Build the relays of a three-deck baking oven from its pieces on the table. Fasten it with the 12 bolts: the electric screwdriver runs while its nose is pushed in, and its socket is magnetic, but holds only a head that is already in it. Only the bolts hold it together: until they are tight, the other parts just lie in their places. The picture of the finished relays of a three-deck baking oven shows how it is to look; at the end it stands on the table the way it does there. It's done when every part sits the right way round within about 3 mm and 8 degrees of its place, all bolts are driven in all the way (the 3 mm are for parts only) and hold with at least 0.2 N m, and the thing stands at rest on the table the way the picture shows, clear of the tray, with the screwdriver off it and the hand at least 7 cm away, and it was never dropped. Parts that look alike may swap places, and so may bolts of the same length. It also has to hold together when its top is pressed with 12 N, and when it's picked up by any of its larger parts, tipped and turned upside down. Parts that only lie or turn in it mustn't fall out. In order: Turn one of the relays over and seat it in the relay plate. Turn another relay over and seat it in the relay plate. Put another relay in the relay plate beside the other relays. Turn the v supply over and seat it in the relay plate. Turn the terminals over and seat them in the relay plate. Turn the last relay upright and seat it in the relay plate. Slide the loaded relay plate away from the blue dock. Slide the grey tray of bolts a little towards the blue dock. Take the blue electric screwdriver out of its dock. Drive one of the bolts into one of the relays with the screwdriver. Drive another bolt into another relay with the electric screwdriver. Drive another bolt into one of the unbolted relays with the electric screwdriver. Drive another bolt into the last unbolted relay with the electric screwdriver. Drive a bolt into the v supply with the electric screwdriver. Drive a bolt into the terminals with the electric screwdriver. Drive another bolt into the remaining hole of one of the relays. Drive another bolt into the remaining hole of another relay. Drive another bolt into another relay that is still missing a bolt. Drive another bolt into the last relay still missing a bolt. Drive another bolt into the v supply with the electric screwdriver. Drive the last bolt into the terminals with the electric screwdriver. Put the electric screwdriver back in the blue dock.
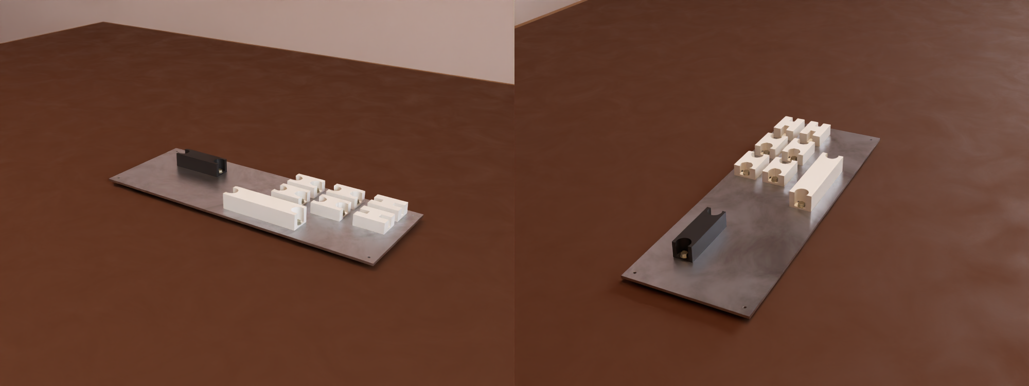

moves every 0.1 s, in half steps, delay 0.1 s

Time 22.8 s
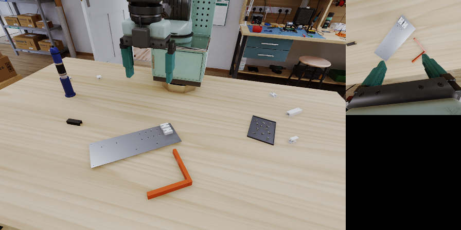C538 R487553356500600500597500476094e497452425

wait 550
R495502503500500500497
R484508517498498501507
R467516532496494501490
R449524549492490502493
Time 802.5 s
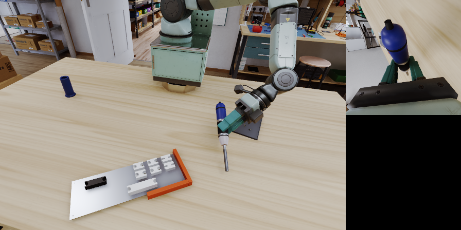C538 R543599357427561468548578539033e582503432

R553518542482516472500
R553516544484516471500
R554516548484516471500
R553514550484518471500
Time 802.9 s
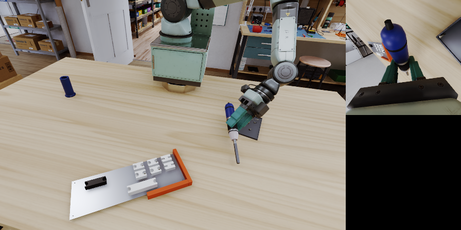C538 R556604368439572466571568519033e585500439

R551510551486518471500
R549506553488518472500
R553502558490520472500
R549500559492522471500
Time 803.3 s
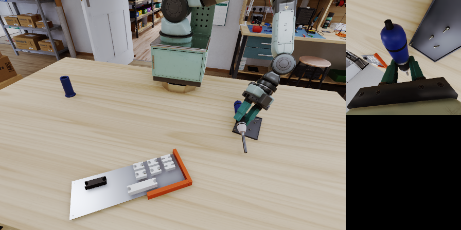C538 R567606380452581466585552502033e587495448

R548500562492522471500
R549500566492522471500
R545498567495522472500
R543496567497524472500
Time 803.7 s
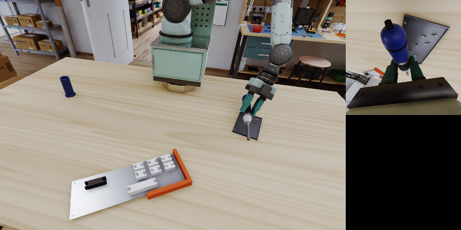C538 R578606393465588468594532484033e587489457

R540494572499526473500
R538492573502526475500
R538492573502526475500
R535492576502526475500
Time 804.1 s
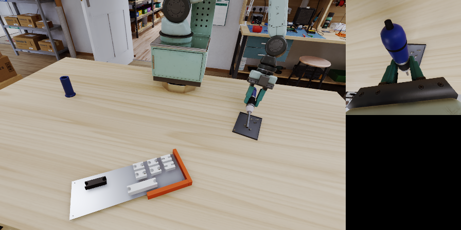C538 R587605409478594473593512465033e585481464

R526504557501520481500
R516514537501514487500
R507512519502506493500
hold
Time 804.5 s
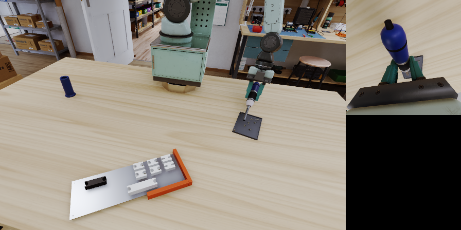C538 R592607420487596476588501453033e584478468

hold
hold
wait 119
R507500496499502498500
R515506488499504498500
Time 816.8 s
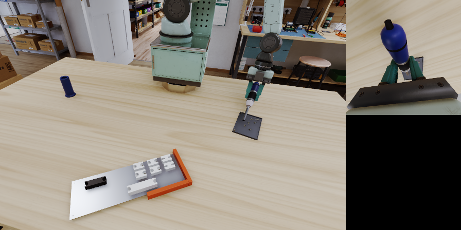C538 R592607421487596477588500453033e584478468

R516510483500506500500
R508510490
R503508495
R499510496
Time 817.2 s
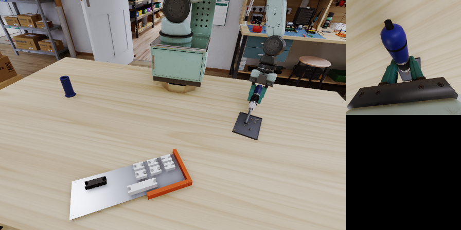C538 R594609418487597477587500450033e585481466

R499508496
R499504498
R499502498
R498500499
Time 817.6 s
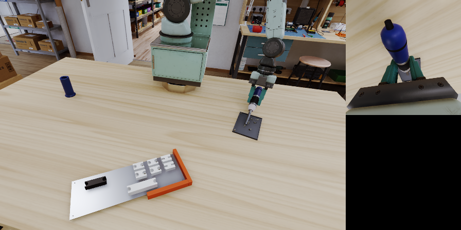C538 R594611417486596476587500450033e586483467

R496500499
R497500497
R497502495
R496502493
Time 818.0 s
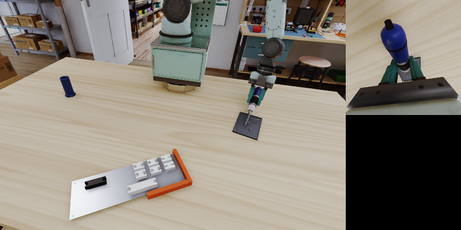C538 R594611416486596476587500450033e586482466

R495502491
R497500488
R497500488
R497500488
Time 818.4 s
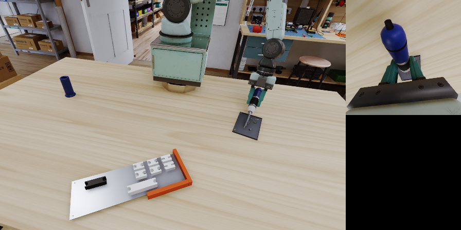C538 R593611414486596476587500450033e586482464

R497502490
R497502490
R497502490
R497500488
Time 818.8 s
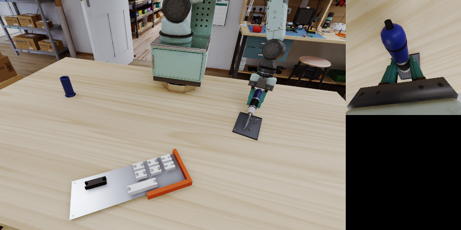C538 R592611412486596476587500450033e585483462

R495500489
R495500489
R497500488
R497500488
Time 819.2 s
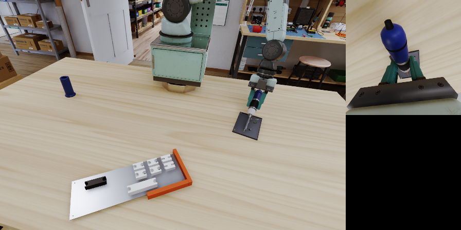C538 R591611409486596476587500450033e585482459

R497502488
R497502490
R495500491
R494500493
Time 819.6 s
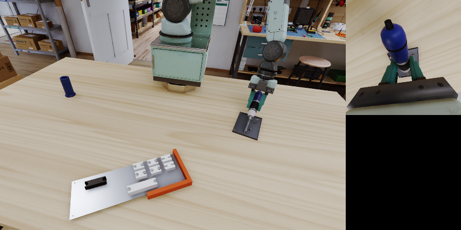C538 R590611406486596476587500450033e584483457

R489500499502492499500
R481502507502482499500
R475502509501478498500
R472500510502476499500
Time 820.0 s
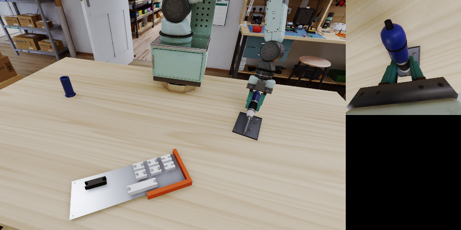C538 R588611406488596475590500456033e583481456

R471500508504476499500
R471500506502476499500
R471502506502474501500
R470500504502476501500
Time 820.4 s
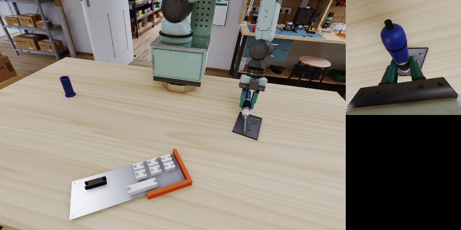C538 R582611408493596473596499474033e580478452

R471500506504474499500
R472500503504476499500
R472502503502476501500
R472502503502476501500
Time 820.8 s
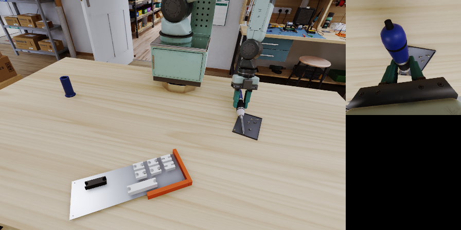C538 R576611409498596472600500492033e577476448

R473500501504474499500
R475500498504474499500
R474500497502476501500
R474500495502476501500
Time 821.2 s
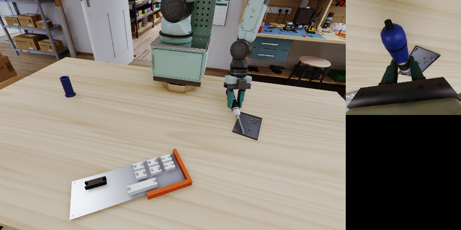C538 R570611409504596472599499512033e574475443

R475500492502476501500
R475500492502476501500
R477500490502476501500
R476500488502476501500
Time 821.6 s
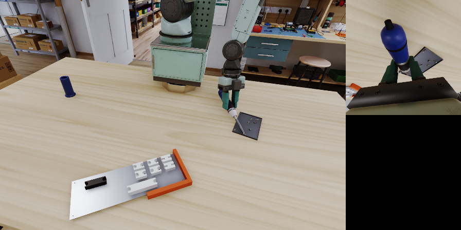C538 R564611407508596473595500530033e570475437

R476500488502476501500
R478500487502476501500
R481500484502476501500
R481500482502474501500
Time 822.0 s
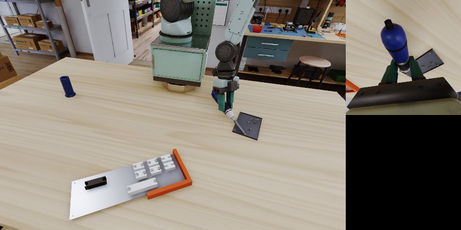C538 R559611404513596475588500548033e566475431

R485500481502476501500
R491500482502480501500
R497500482501484502500
R503500489
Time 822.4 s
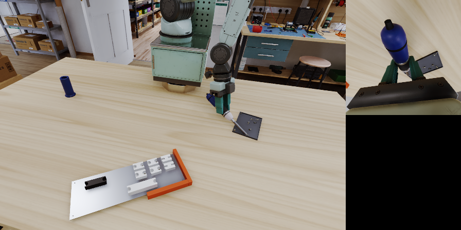C538 R556611400518596479578500563033e560475425

R509500494
R511500493
R511500493
R509500494
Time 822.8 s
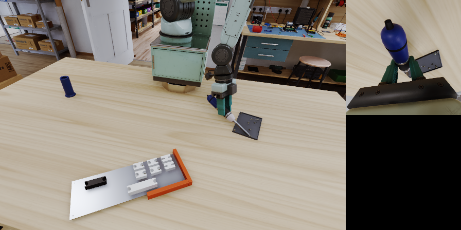C538 R558611398518596479575500566033e559475424

R509500494502500501500
R506500490502498501500
R504502491
R502502493
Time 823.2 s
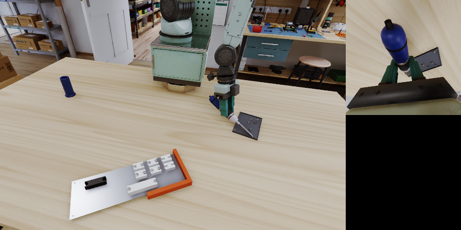C538 R560611396519596480574500567033e558474423

R504500493
R504500493
R503502495
R501502496
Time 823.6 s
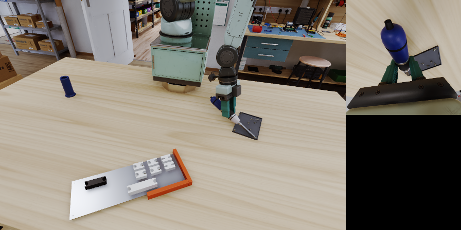C538 R561611395519596480573499568033e557474422

hold
R501500496
R502500493
R502502493
